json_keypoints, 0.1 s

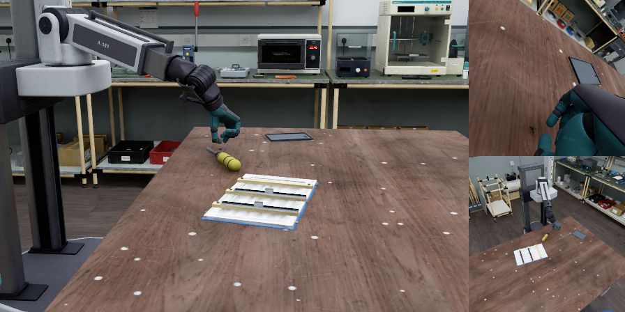R 577 -137 779, 2 -16 -99, 56 82 -12, 0, tips 17 34 104, 18 62 104, 6 36 87, -9 31 78, -18 32 70. Base. Camera 745 -1701 1165, -8 96 -26, 100 8 0
{"arm": {"points": [574.5, -117.7, 897.9, 571.5, -145.0, 780.6, 582.7, -128.6, 778.2], "thumb": [17.2, 34.5, 104.2], "index": [18.4, 61.6, 104.3], "middle": [6.4, 36.3, 86.8], "ring": [-8.8, 31.1, 78.2], "little": [-18.3, 31.9, 70.3]}, "base": [0.0, 0.0, 0.000]}

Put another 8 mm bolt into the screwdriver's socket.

{"arm": {"points": [567.4, -112.4, 885.5, 564.3, -139.6, 768.3, 575.5, -123.2, 765.9], "thumb": [17.0, 34.4, 104.0], "index": [18.2, 61.7, 104.4], "middle": [6.2, 36.0, 86.6], "ring": [-8.8, 31.0, 77.6], "little": [-18.1, 32.1, 70.9]}}
